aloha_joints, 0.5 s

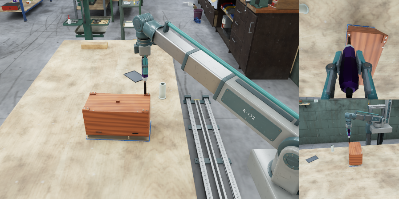R joints 48 106 158 158 -1 -107 -52, 537 -555 318, -2 0 -100, -6 100 0, 29. Torso joints 605. Base. Camera 537 599 899, -2 -84 -55, -100 2 0
[0.846, 1.846, 0.158, 0.158, -0.017, -1.874, -0.915, 0.30, 0.605, 0.000, 0.000, 0.000]

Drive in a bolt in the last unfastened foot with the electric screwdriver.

[0.847, 1.840, 0.157, 0.157, -0.014, -1.871, -0.914, 0.00, 0.605, 0.000, 0.000, 0.000]
